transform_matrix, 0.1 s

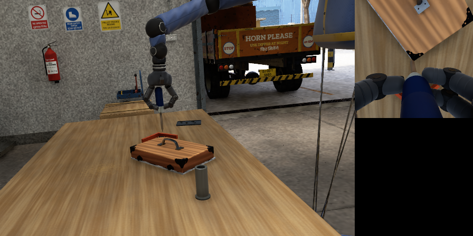R 849 -68 947, 6 -2 -100, 96 27 5, 20, tips 0 -22 158, 15 20 160, -15 21 160. Base. Camera 543 1303 1222, 16 -96 -23, -99 -15 -8
matrix: -0.265 0.962 0.062 0.849 0.964 0.267 -0.021 -0.068 -0.037 0.054 -0.998 0.947; gripper: 0.020; thumb: 0.000 -0.022 0.158; index: 0.015 0.020 0.160; middle: -0.015 0.021 0.160
base: 0.000 0.000 0.000

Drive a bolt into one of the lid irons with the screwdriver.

matrix: -0.265 0.962 0.062 0.849 0.964 0.267 -0.020 -0.067 -0.036 0.054 -0.998 0.948; gripper: 0.005; thumb: 0.000 -0.007 0.150; index: 0.015 0.009 0.155; middle: -0.015 0.007 0.152
